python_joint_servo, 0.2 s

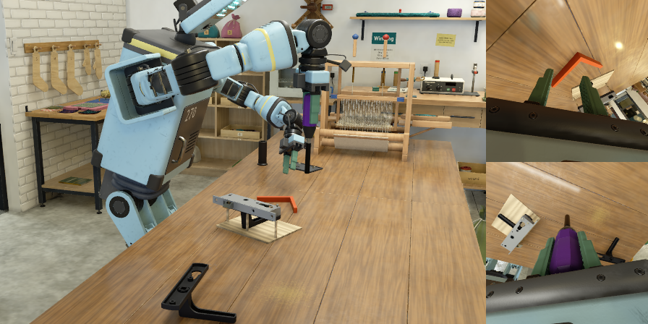R joints 125 49 -88 81 -81 106 3, 532 -349 403, 0 0 -100, 50 -86 0, 34. L joints 44 70 -48 111 -81 57 62, 382 274 99, 3 -61 -79, 62 -61 50, 42. Torso joints 471. Base. Camera 706 -1750 637, -24 94 -24, 97 24 1
right.servo_j([2.174, 0.858, -1.531, 1.410, -1.419, 1.856, 0.051])
right.gripper.move(0.034)
left.servo_j([0.773, 1.216, -0.844, 1.942, -1.413, 0.999, 1.080])
left.gripper.move(0.042)
torso.move(0.471)
base.move(0.000, 0.000, 0.000)

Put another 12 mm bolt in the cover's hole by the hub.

right.servo_j([2.175, 0.857, -1.530, 1.410, -1.419, 1.859, 0.051])
right.gripper.move(0.000)
left.servo_j([0.760, 1.304, -0.843, 1.899, -1.388, 1.023, 1.271])
